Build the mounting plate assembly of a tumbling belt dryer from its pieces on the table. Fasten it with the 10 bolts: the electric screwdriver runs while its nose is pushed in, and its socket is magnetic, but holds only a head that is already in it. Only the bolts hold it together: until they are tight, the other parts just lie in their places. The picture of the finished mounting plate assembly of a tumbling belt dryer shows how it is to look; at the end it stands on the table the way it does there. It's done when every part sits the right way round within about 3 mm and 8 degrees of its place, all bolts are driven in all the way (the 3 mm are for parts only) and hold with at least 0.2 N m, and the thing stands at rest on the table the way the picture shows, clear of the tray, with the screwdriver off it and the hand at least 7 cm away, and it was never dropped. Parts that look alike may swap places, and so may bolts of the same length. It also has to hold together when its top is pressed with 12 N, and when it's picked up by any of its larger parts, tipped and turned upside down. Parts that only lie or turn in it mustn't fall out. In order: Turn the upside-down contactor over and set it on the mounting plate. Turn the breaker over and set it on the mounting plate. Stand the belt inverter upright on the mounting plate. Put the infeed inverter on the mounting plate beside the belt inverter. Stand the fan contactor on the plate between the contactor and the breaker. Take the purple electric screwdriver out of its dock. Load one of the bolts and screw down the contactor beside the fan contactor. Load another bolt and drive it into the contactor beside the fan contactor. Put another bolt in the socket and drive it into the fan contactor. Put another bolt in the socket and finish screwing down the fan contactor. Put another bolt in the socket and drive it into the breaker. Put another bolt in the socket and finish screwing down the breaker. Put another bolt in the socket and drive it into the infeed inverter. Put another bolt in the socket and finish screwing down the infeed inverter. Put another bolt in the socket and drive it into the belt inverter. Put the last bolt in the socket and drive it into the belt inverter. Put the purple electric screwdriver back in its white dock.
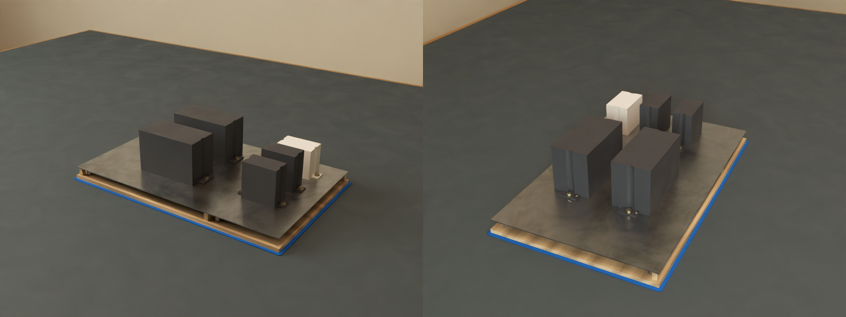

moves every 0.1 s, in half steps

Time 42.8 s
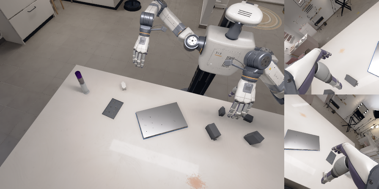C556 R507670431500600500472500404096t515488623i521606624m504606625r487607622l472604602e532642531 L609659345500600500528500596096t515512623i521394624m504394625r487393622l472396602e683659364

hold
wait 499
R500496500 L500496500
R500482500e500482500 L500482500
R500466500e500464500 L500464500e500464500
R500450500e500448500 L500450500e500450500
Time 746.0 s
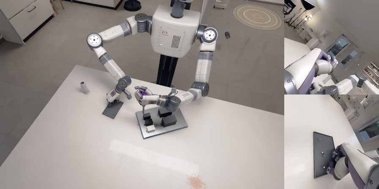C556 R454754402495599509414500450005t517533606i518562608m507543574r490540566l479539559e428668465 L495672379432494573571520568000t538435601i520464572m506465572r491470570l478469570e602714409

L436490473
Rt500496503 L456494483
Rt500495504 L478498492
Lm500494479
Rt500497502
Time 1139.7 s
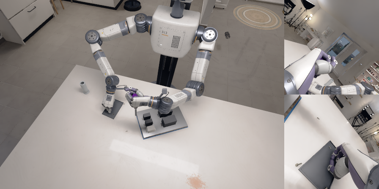C556 R450755391490599499482497402000t518540605i519554606m506544566r490542558l478541553e423674483 L485671375431498573571519568000t536435602i520464571m505466571r491471569l479472568e593709406

Rm500501498r500501499l500501499 Lt498496497
Rr500501498
Ri501496498l501500499 Ll498487479
Rt501505497m500500499
R498502504502500500500r500500499l500500499
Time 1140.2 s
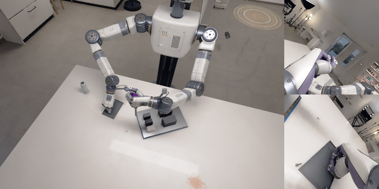C556 R450755391490599499482497402000t518540606i519554607m506545564r490543557l478541552e423674483 L485671375431498573571519568000t537434601i520464571m505466571r491471569l479472568e593709406

R498500506
R498496504
R500494502
Rt500505498
Ri501495498
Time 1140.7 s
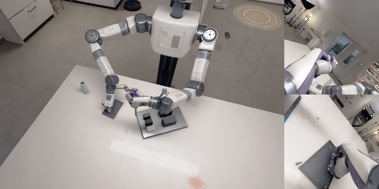C556 R450754391490599500482498402000t518541605i519554607m506545563r490543556l478542551e422673483 L484671375431498573571519568000t537434601i520464571m505466571r491471569l479472568e593709406

hold
hold
Ri500495497
Ri500496497 Lt497496499
R500494500t500503498i500497498
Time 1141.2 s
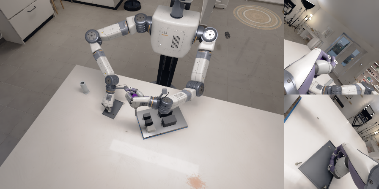C556 R450754391490599500482498402000t518541606i519554607m506545563r490543556l478542551e422673483 L484671375431498573571519568000t537435601i520464571m505466571r491471569l479472568e593709406

R500486500
R498478500t500502499
R500478500i500498499m500500501r500500501l501500501
R500484500
Rm500500502r500500502
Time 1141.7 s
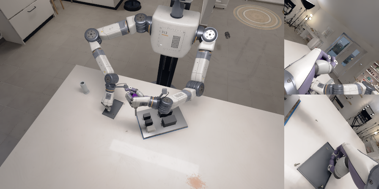C556 R450750391490599499483498402000t518540606i519554607m506545564r490543557l478542552e422672484 L484671375431498573571519568000t536435602i520464571m505466571r491471569l479472568e593709406

Rt500501499l500499501
Rm500500502r500499501 Lt498496497
Rl500499501
Rt500502499r500499501
Rl501500501
hold
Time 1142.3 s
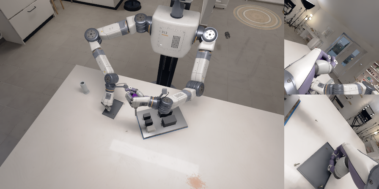C556 R450750391490599500482498402000t518540606i519553607m506544566r490541559l479540554e422672484 L484671375431498573571519568000t537435601i520464571m505466571r491471569l479472568e593709406

Rm500500501
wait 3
Rt500502500
hold
hold
Ri501497498
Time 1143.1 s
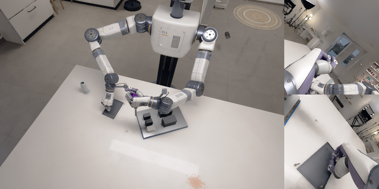C556 R450750391490599500482498402000t518541606i519554608m506544567r490541559l479540554e422672484 L484671375431498573571519568000t537435601i520464571m505466571r491471569l479472568e593709406

hold
Lt497496498
hold
R500498502
R502494502500498502500
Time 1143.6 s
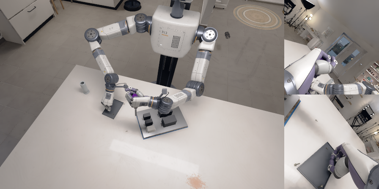C556 R450750391490599500483498402000t518541606i519554607m506544567r490541559l479540554e422672484 L484671375431498573571519568000t536435601i520464571m505466571r491471569l479472568e593709406

R504488500498496504500
R506484498496494506500
R510482498492490508500
R514482498490484512500
R518482498488480514500
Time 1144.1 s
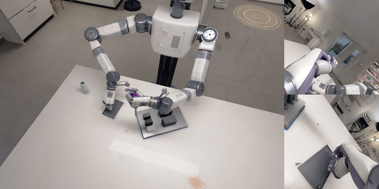C556 R452746391482598493492491401000t518541606i519553607m506544567r490541559l479540554e421671485 L484671375431498573571519568000t536435601i520464571m505466571r491471569l479472568e593709406

R522484498486476516500
R524484496484474518500
R526484496484474520500 Lt498496498
R526484498484474520500
R524486500484474520500
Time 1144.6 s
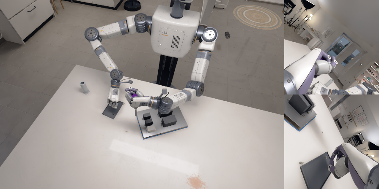C556 R458741389470592474517479404000t518541606i519553607m506544567r490541559l479540554e421672487 L484671375431498573571519568000t537435602i520464571m505466571r491471569l479472568e593709406

R522486500484474520500e498500508
R522486498484474520500 Lr499486481
R524486496484474518500
R524488498484474518500
R520488496484474520500
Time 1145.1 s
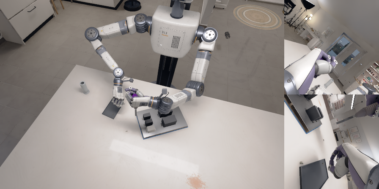C556 R463737388464581454542471414000t518541606i519553607m506544567r490541559l479540554e421673489 L484671375431498573571519568000t537435602i520464571m505466571r492471569l479472568e593709406

R520488496484474520500
R520488496484472520500
R520486498484472520500
R520488498484474520500
R520488498484474520500
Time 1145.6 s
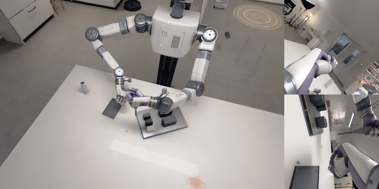C556 R468734386463567435566469431000t518540607i520553607m506544567r490541559l479540554e421675492 L484671375431498573571519568000t537435602i520464571m505466571r492471569l479472568e593709406

R520488496484474520500 Lr498487481
R520488496484474518500
R520486496482474518500e500504506
R520488496484472520500
R520488496484472520500i500498499
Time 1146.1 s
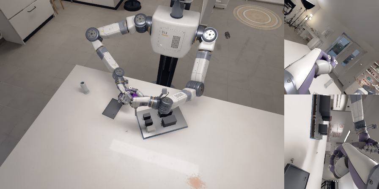C556 R474730384471550419585474454000t518540607i520553607m506544567r490541559l479540554e421676493 L484671375431498573571519568000t537435602i520464571m505466571r491471569l479472568e593709406

R520488496484474518500
R520488496484474518500
R520486496484474520500
R520486496484474520500
R518486496484474520500e504516506
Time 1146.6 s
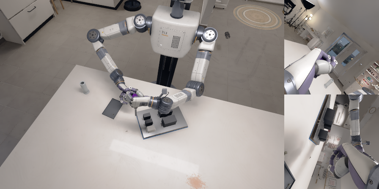C556 R479726383484534407596485478000t517540607i519553607m506544567r490541559l479540554e422681496 L484671375431498573571519568000t537435602i520464571m505466571r491471569l479472568e593709406

R516488496484476518500
R516488494484476518500
R516490494486478516500
R514490496490480514500
R512494498492484512500
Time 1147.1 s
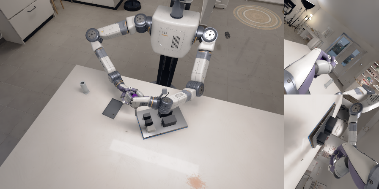C556 R483723381498521402600497497000t517540607i519553607m506544567r490541559l479540554e421676492 L484671375431498573571519568000t537435602i520464571m505466571r491471569l479472568e593709406

R508494498494490508500
R506496500496494504500
hold
Rt501503498
hold
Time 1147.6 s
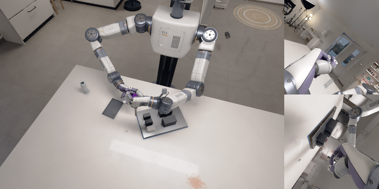C556 R484722381501519402600500501000t518540606i519553607m506544567r490541559l479540554e421674490 L484671375431498573571519568000t537435602i520464571m505466571r491471569l479472568e593709406

hold
hold
Rt500502499
hold
hold
R500500500
hold
hold
hold
hold
hold
hold
hold
hold
hold
Lt497495498l498487479
hold
hold
hold
hold
hold
hold
hold
hold
hold
hold
hold
Lt497495497
hold
hold
hold
hold
hold
Lt498495497
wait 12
Li502493484
hold
Ll499487478
hold
Lr498487480
hold
hold
hold
hold
hold
Ll498487479
Rt499502499
hold
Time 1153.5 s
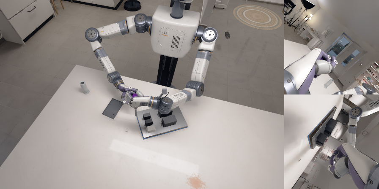C556 R484722381501519402600500501000t518540606i519553607m506544567r490541559l479540554e421674490 L484671375431498573571519568000t537435602i520464571m505466571r491471569l479472568e593709406

R502500498500496502500 Li501493485
R502500494498494502500
R504500486498490502500
R506502482496484504500 Lt497496497
R506502476496478506500
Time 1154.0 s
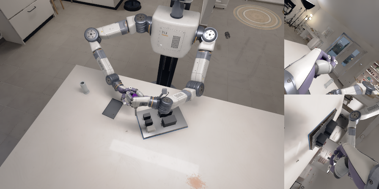C556 R486723378510517402599503511000t517540606i519553607m506544567r490541559l479540554e421671485 L484671375431498573571519568000t537434601i520464571m505466571r491471569l479472568e593709406

R508502472496474506500
R506502472496474506500 Lm500492484
R506504476496478506500 Lr499487481
R504502482496484504500
R504502488498490504500
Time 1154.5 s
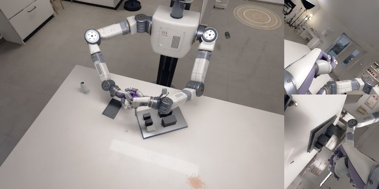C556 R488723372527514405596508528000t517540606i519553607m506544567r490541559l479540554e425665472 L484671375431498573571519568000t536434601i520464571m506466571r491471569l479472568e593709406

R502500494500494502500
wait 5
Lt497497499
hold
Lm500492485
hold
Rt501502499
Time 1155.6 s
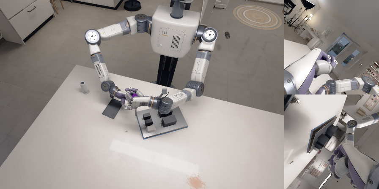C556 R488723372529514405595508530000t517540606i519553607m506544567r490541559l479540554e425664470 L484671375431498573571519568000t536435602i520464571m506466571r491471569l479472568e593709406

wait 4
Lr498487480
Lt498496498
hold
hold
R504502498
R508504494
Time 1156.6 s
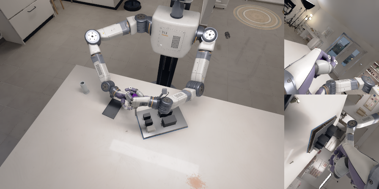C556 R488723371529514405595508530000t518540606i519553607m506544567r490541559l479540554e425664470 L484671375431498573571519568000t536435602i520464571m506466571r491471569l479472568e593709406

R514508486
R518512480
R518514478
R518514478
R520510478498498500500
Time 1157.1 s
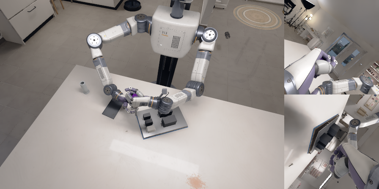C556 R493726366529514405595508530000t518540606i519553607m506544567r490541559l479540554e428667465 L484671375431498573571519568000t536435602i520464571m506466571r491471569l479472568e593709406

R520506478
R520502478
R518500480
R512498486
R508496492 Lr498487481
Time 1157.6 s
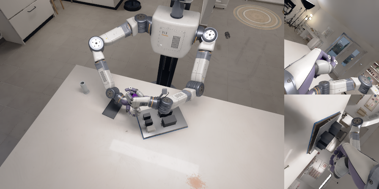C556 R497727361530514406595509531000t518540606i519553607m506544567r490541559l479540554e432668459 L484671375431498573571519568000t536435602i520464571m506466571r491471569l479472568e593709406

R502494498
R500494500
R500494500
hold
R500496500
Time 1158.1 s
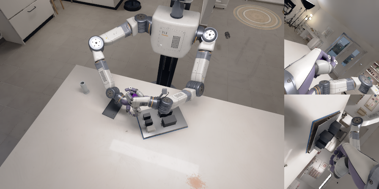C556 R497726361530514406595509531000t518540606i519553607m506544567r490541559l479540554e432668459 L484671375431498573571519568000t536435602i520464571m506466571r491471569l479472568e593709406

hold
R500496500 Lm499492485
hold
hold
hold
Lm500492485
Lr499487481
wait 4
Rt500505497i501496498 Lt498495498
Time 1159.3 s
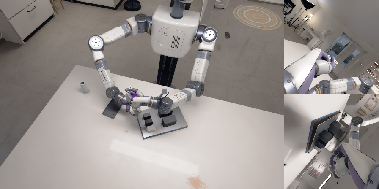C556 R497725361530514406595509531000t518540606i519553607m506544567r490541559l479540554e432667459 L484671375431498573571519568000t536435602i520464571m505466571r491471569l479472568e593709406

Rt500506496i501495497m500500498r500501498l500501499
R500498500m500500497l500501498
Ri501494497
Rm500500498r499501498
hold
